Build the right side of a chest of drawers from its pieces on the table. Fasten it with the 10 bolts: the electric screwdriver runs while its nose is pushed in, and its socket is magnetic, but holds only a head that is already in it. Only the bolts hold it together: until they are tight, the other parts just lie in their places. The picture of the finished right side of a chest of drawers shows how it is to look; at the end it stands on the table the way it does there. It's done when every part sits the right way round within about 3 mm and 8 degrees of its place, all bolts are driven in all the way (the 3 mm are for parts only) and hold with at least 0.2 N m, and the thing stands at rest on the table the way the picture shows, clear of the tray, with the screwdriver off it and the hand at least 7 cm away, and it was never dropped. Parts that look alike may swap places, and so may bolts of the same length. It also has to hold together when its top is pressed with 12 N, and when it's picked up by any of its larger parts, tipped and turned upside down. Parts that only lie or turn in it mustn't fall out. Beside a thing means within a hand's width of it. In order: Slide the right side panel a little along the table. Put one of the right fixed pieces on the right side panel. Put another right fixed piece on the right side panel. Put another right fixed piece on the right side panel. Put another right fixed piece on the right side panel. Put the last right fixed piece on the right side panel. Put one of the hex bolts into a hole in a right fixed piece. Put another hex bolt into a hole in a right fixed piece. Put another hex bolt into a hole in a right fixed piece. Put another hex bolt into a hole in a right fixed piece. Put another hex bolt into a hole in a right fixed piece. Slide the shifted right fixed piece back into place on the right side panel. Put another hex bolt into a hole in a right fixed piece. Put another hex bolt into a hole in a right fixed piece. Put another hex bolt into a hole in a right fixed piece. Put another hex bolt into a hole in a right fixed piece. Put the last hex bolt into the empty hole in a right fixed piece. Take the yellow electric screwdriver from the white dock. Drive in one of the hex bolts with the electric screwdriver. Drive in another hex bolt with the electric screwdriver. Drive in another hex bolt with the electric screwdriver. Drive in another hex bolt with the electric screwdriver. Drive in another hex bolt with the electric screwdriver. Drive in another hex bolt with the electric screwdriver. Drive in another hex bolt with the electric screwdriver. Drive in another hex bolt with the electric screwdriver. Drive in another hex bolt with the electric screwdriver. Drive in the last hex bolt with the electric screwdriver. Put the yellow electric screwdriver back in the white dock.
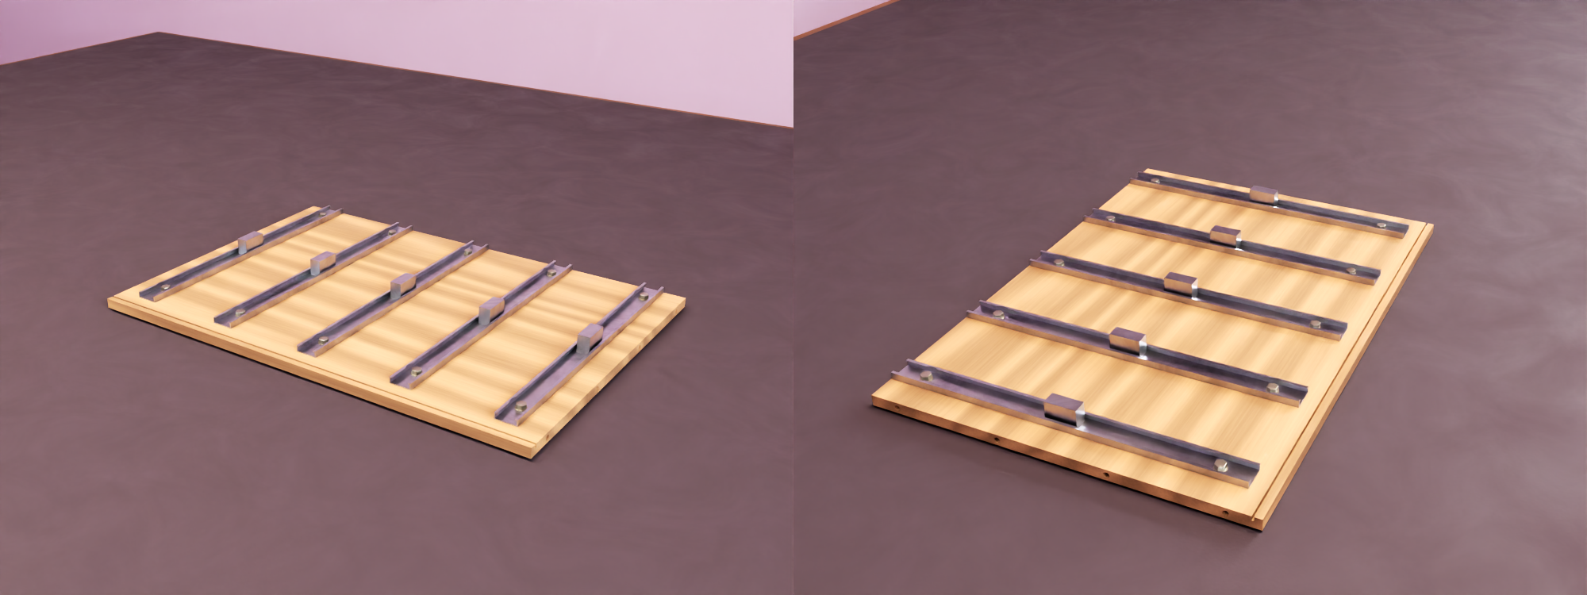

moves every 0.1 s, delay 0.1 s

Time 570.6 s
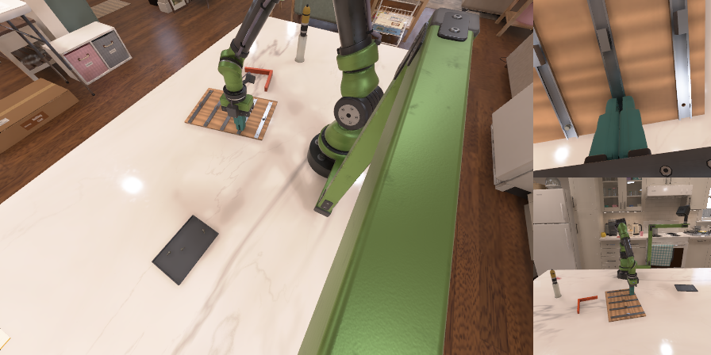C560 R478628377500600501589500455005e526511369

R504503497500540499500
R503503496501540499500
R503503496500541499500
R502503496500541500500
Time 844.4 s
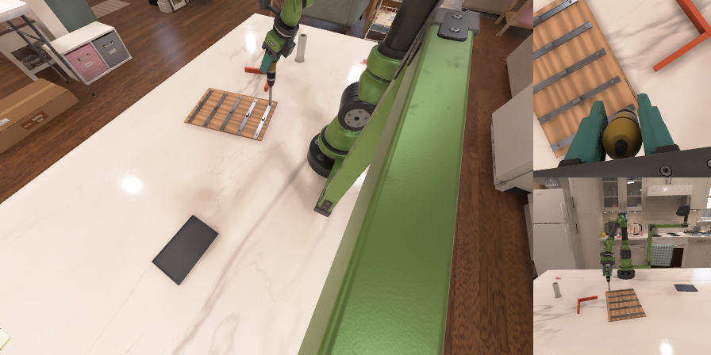C560 R501594412466591523558501581035e561500347

hold
hold
hold
hold
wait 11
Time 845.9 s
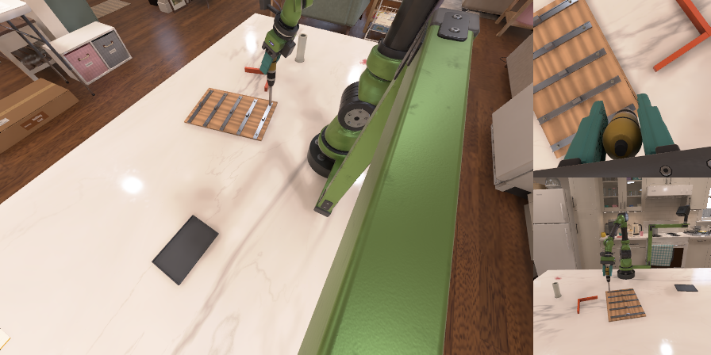C560 R501594412466591523558501581035e561500347

hold
hold
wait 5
R500504499
R500503499
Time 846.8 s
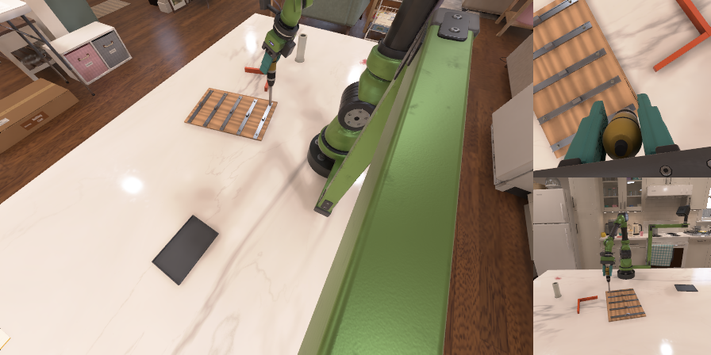C560 R501594412466591523558501581035e561500347

R500501499
R501500500499500501500
R503500501498500502500
R506500503496500504500
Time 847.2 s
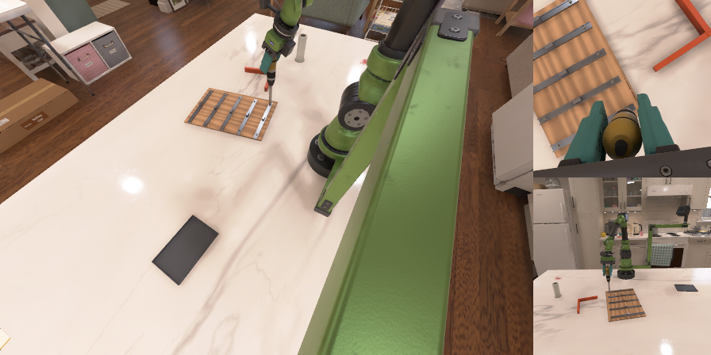C560 R501593412466591523558501581035e562500347

R509501505494500506500
R510502506493500507500
R510502507493500507500
R510503507493500507500
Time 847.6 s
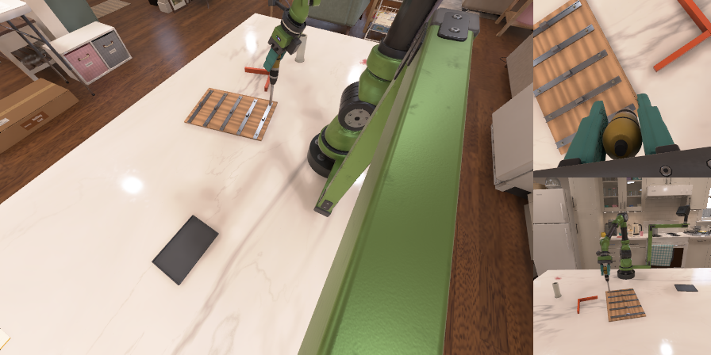C560 R504593414458589517558511581035e562500348

R510503508492500507500
R511504508492500507500
R511504508493500507500
R510505507493500507500
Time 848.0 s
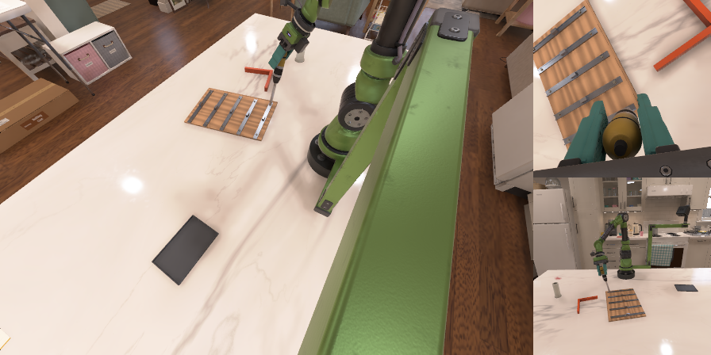C560 R509594418447585508555526579035e554500352

R510505508493500507500
R510505508494500506500
R509504507494500506500
R508501506496500504500
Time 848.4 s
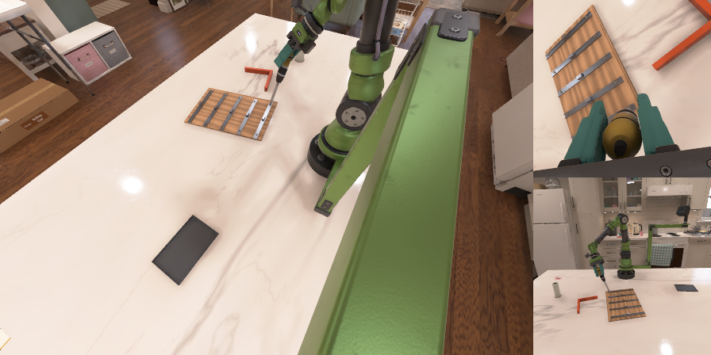C560 R513595421438578501551541576035e542503360

R507499506497500503500
R503495504499499500500e495502503
R496491501502499497500
R488488497505498494500
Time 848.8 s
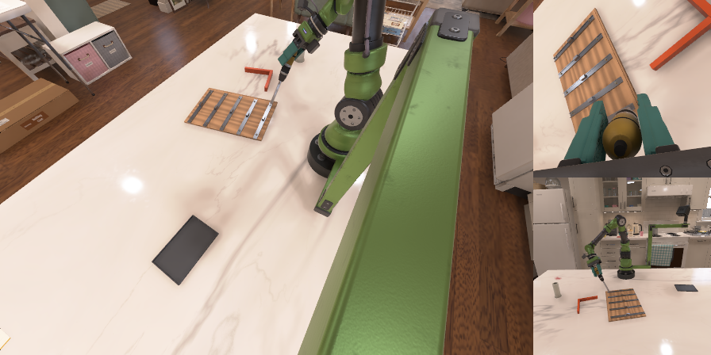C560 R515595423435576497549546574035e538505363

R481487493507497492500
R475488490509497490500
R471490489510497489500
R469493488510497488500
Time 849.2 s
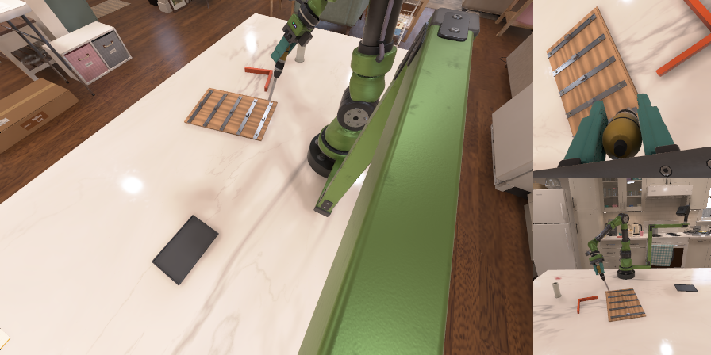C560 R506590420445584504551530581035e550501352

R469496488511498488500
R471497490511498490500
R474498491509499491500
R479499493507499493500
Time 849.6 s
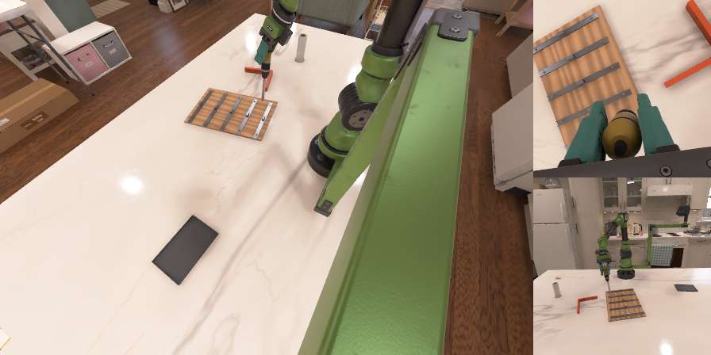C560 R495589416458590514551510585035e556500350

R486501495505499495500
R493501497
R498500499
hold
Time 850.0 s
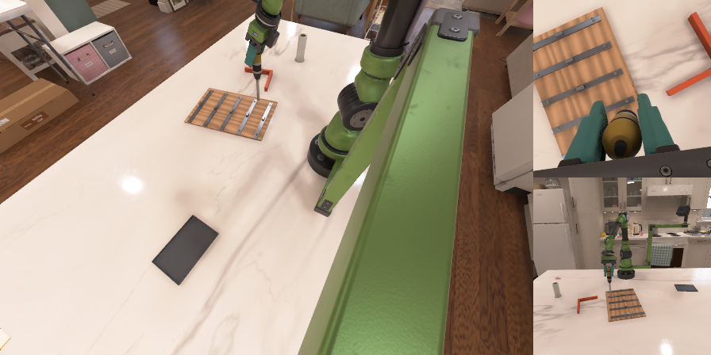C560 R488589414465591521550500586035e553500350

hold
hold
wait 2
R500499500501500499500
hold
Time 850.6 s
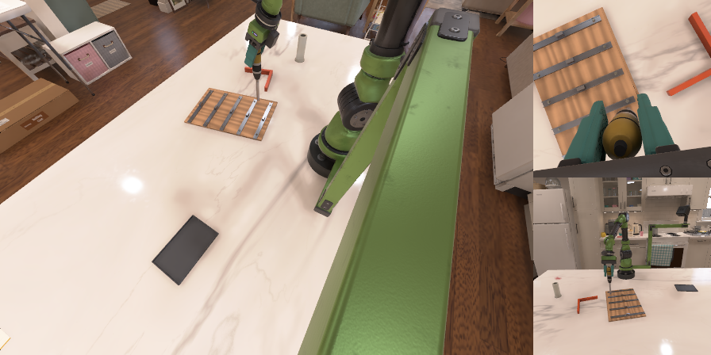C560 R488589414465591521550500586035e553500350

R500499500500500500500
hold
hold
R500500500
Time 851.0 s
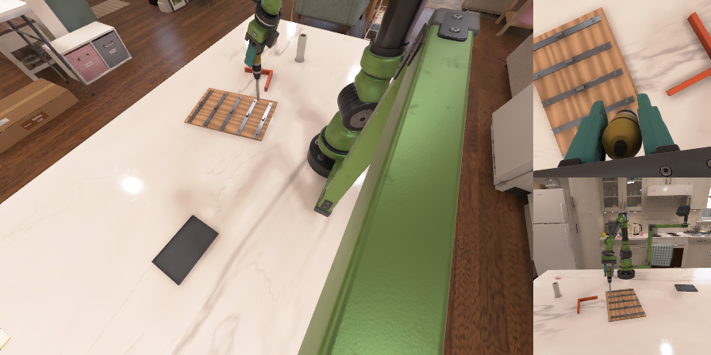C560 R488589414465591521551499586035e553500350

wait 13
R498500501
R496501503
R493502504
R491503505
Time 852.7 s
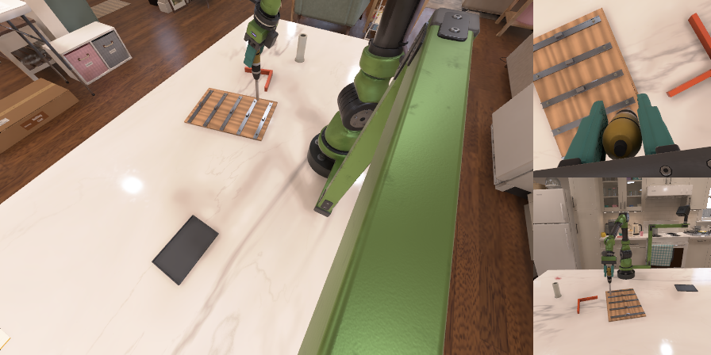C560 R487589414465591521550499586035e552500350

R493504504
R497504502
R500503500
R501503500
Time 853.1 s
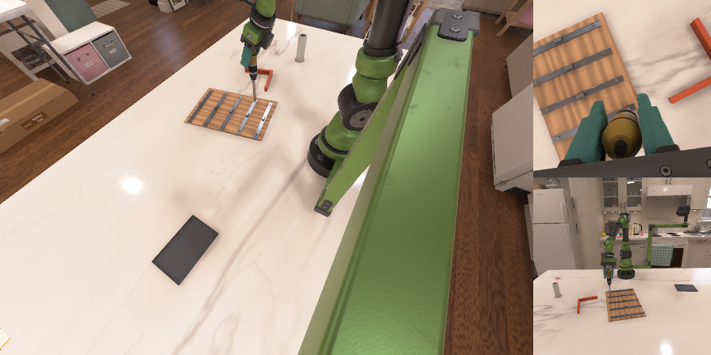C560 R485591416465591521551499586035e546501350

R500503501
R500504501
R500505501
R500506500
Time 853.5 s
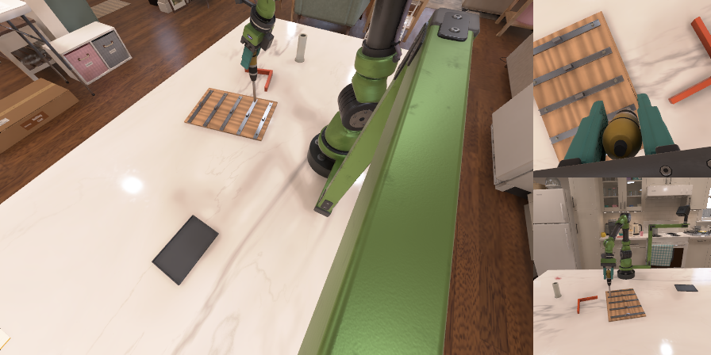C560 R485592416465591521551499586035e545501350

R500507500
R500507499
hold
R500507500
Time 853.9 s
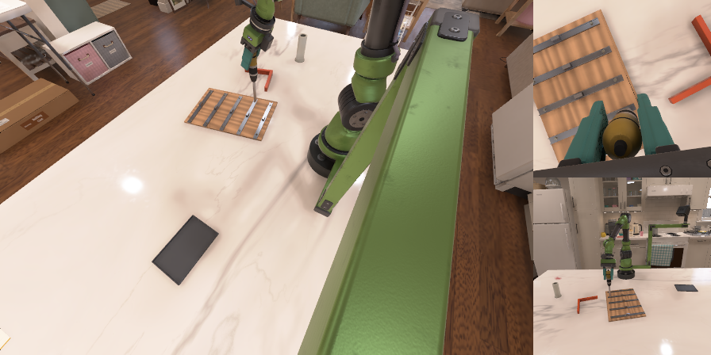C560 R485593416466592520551500586035e544501351

hold
R500508498500500499500
hold
R501508499
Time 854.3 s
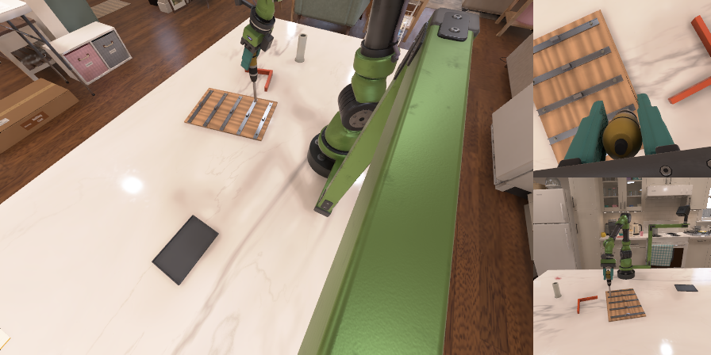C560 R484593416465592520551500586035e544501351

hold
hold
R500508497
hold
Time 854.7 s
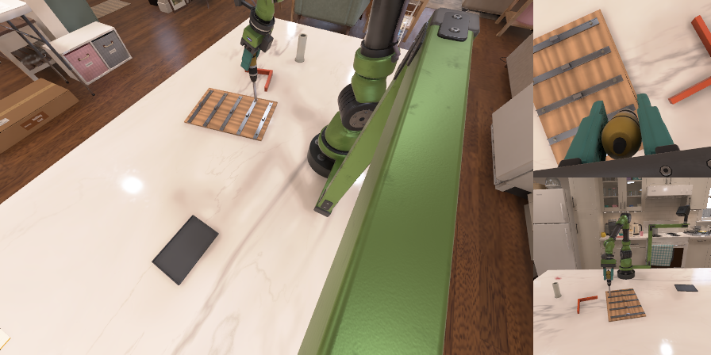C560 R484593416465591520551500586034e544501351

R502507500501500499490
R501506499500500499490
R499505497499500500490
hold
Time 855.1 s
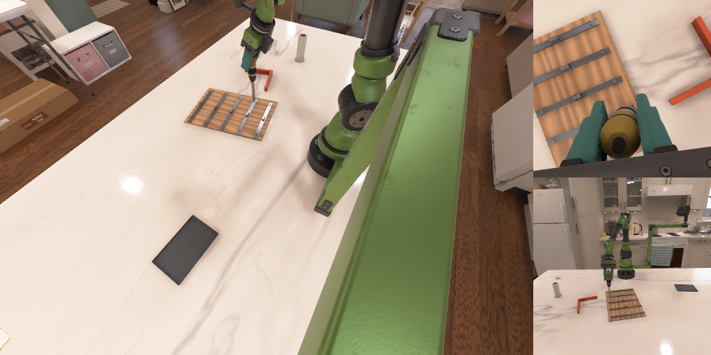C560 R484594417465591522550499586033e544501351

hold
hold
hold
hold
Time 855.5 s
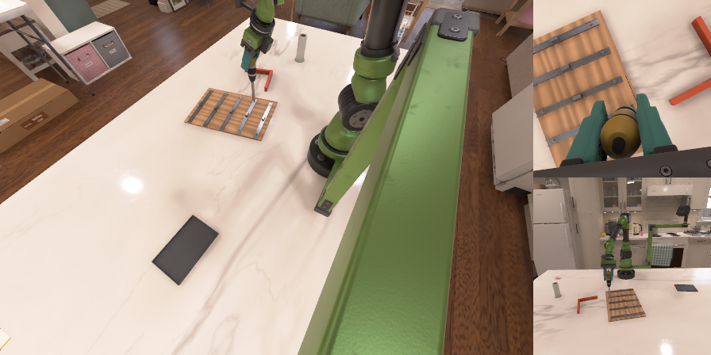C560 R484594416465591522551499586033e544501351

hold
hold
hold
hold
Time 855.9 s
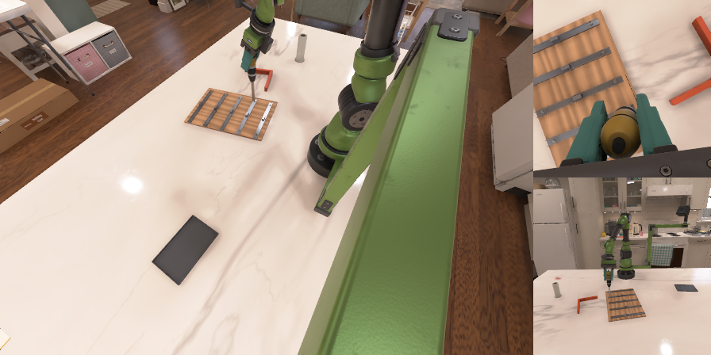C560 R484594416465591522551499586033e544501350

hold
hold
hold
hold
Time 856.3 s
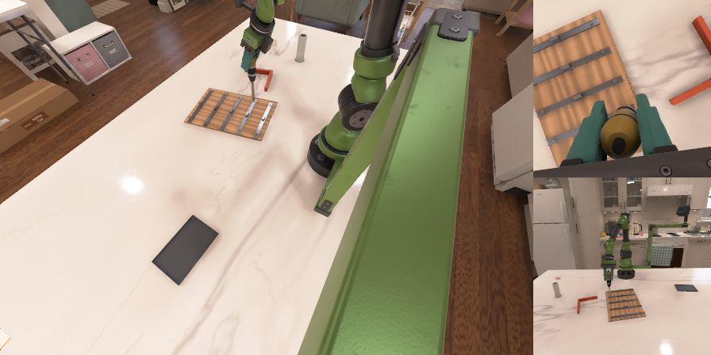C560 R484594416465591522551499586033e544501351

hold
hold
hold
R500504498
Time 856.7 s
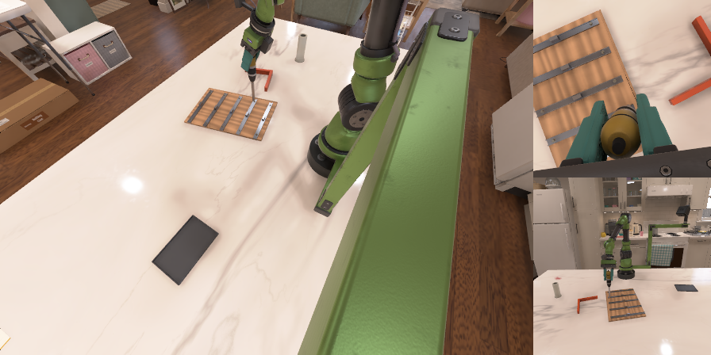C560 R484594416465591522551498586032e544501351

hold
hold
hold
hold
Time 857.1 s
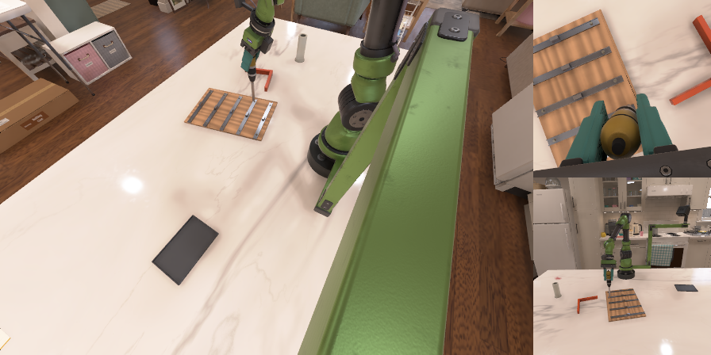C560 R484594416465591521551499586033e543501351

hold
hold
hold
hold
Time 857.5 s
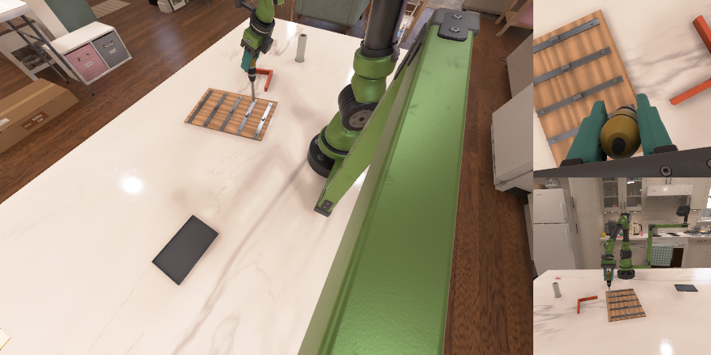C560 R484594416465591521551499586033e544501351

hold
R501503499
R501502499
R501500500
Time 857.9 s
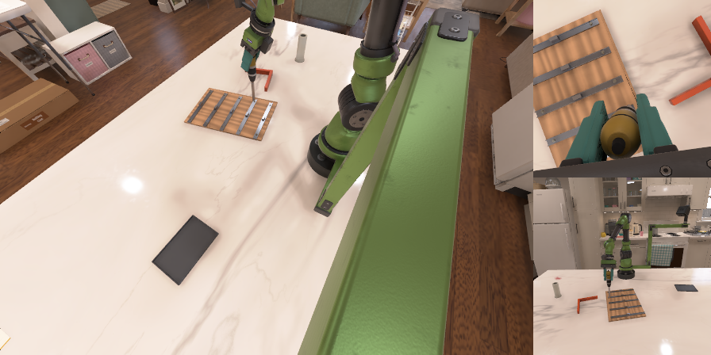C560 R485594416465591521551499586033e544501351

R500499499
hold
hold
R500503499
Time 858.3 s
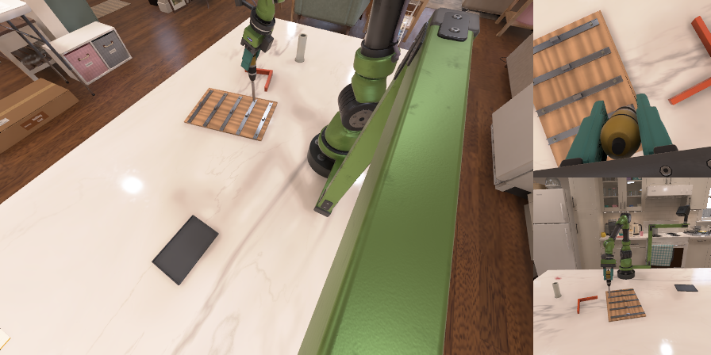C560 R485593417465591521551499586033e544501351

R500505499
R500506499
R500505499
hold
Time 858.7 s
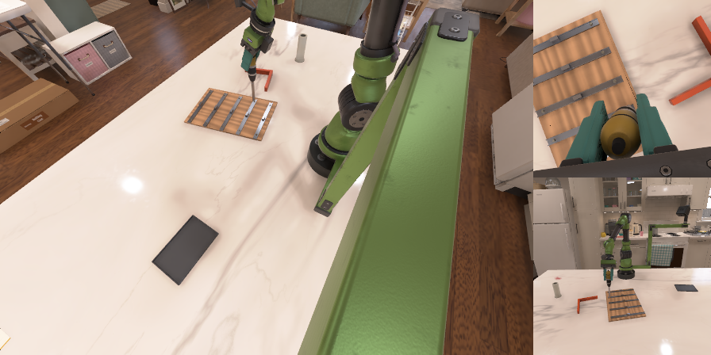C560 R484594417465591521551499586033e543501351

hold
hold
hold
R500504498
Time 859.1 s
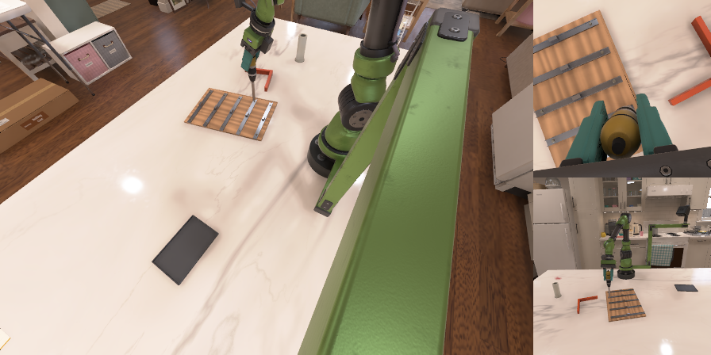C560 R484594417465591522551499586033e543501351

hold
hold
hold
hold
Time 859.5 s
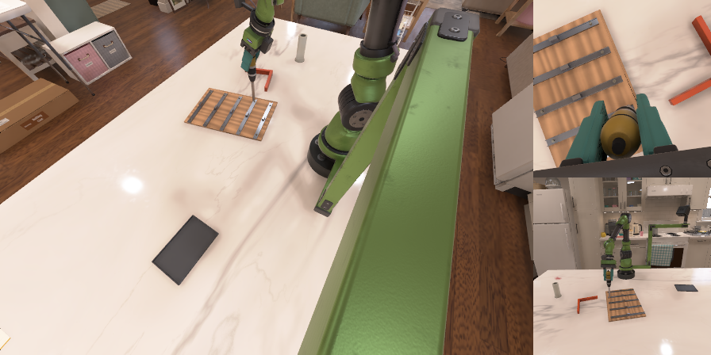C560 R484594416465591521551499586033e543501351

hold
hold
hold
hold
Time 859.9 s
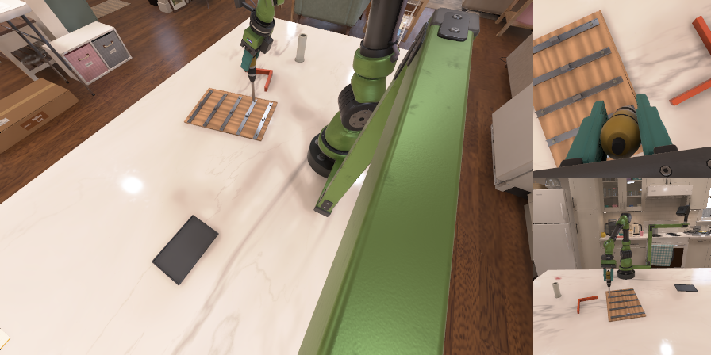C560 R484594417465591521551499586033e543501351

hold
hold
hold
hold
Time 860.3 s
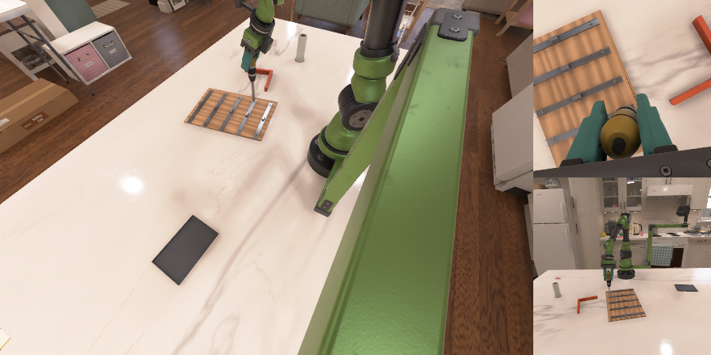C560 R484594416465591521551499586033e543501351

hold
hold
R501503499
R501502498
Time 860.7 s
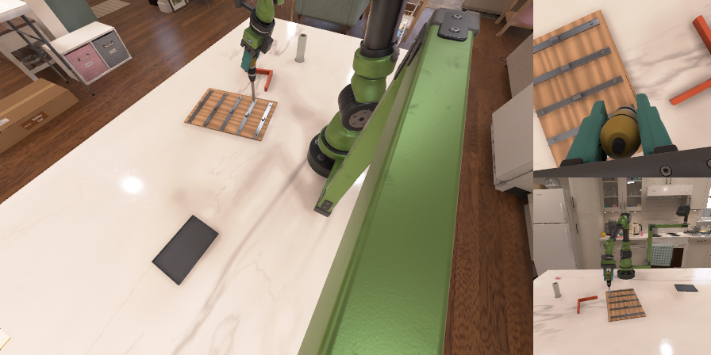C560 R484594417465591521551499586033e543501351

R501501499499500501500
R502500500498500502500
R504499503496500504500
R506499506495500505500
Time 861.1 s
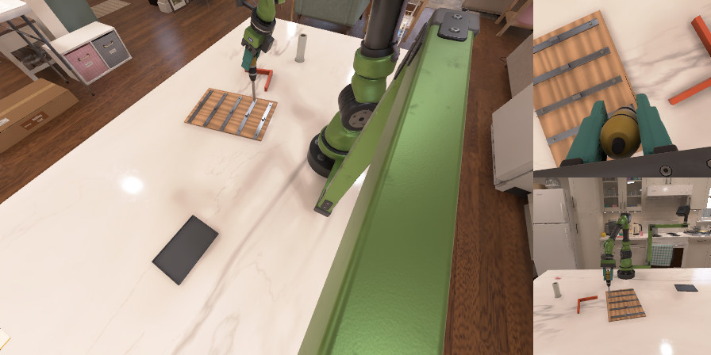C560 R485593417464591520550501586033e544501351

R508501507493500507500
R509501508492500507500
R509501508492500507500
R509502508493500507500
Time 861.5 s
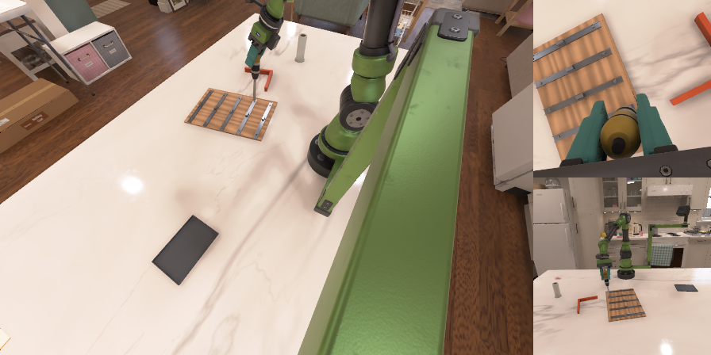C560 R488593420456589513550513586033e543502353

R510502509493500507500
R510502509493500507500
R510502509493500507500
R510502508493500507500
